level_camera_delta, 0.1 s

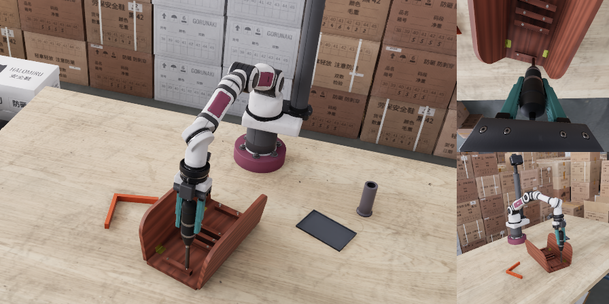R -27 1011 1075, -5 99 -12, 92 1 -38, 37. Camera 1195, 4 59 81, 100 -7 0

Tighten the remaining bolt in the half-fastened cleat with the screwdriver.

R500502500500500500491
